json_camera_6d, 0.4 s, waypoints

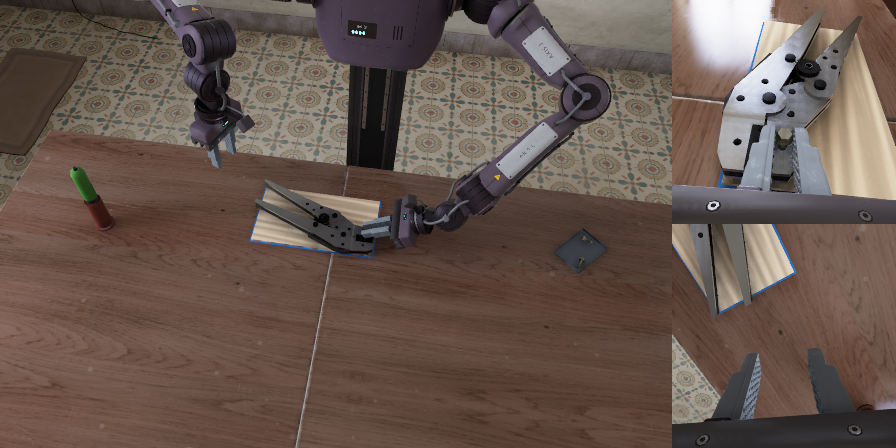R -241 -149 1220, -1 58 82, -52 69 -50, 38. L 77 13 1369, -87 16 46, 14 -82 55, 14. Base. Camera 1170, 1 -58 -81
{"right": {"position": [-0.241, -0.149, 1.220], "rotation": [0.854, 0.430, -0.294, -0.521, 0.694, -0.497], "gripper": 0.038}, "left": {"position": [0.077, 0.013, 1.369], "rotation": [-0.468, -0.544, -0.696, 0.140, -0.824, 0.549], "gripper": 0.014}, "base": [0.000, 0.000, 0.000]}

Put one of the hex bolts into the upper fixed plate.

{"right": {"position": [-0.241, -0.148, 1.220], "rotation": [0.854, 0.430, -0.294, -0.521, 0.694, -0.497], "gripper": 0.038}, "left": {"position": [0.077, 0.014, 1.370], "rotation": [-0.476, -0.541, -0.694, 0.140, -0.825, 0.548], "gripper": 0.029}, "base": [0.000, 0.000, 0.000]}
